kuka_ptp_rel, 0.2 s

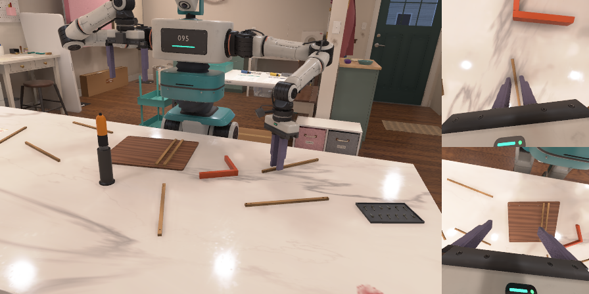R joints 89 36 -60 120 -76 115 -93, 345 -141 272, 0 0 -100, 0 100 0, 128. L joints 82 81 -102 103 -96 71 -22, 384 453 21, 0 0 -100, -70 -72 0, 24. Torso joints 329. Base. Camera 1454 561 495, -89 -26 -37, -30 95 4

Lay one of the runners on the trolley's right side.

R: PTP_REL {A1 0.00, A2 -0.03, A3 -0.02, A4 -0.05, A5 -0.02, A6 0.01, A7 -0.02}
L: PTP_REL {A1 -0.71, A2 -0.34, A3 -0.31, A4 -0.39, A5 -0.28, A6 -0.97, A7 0.06}
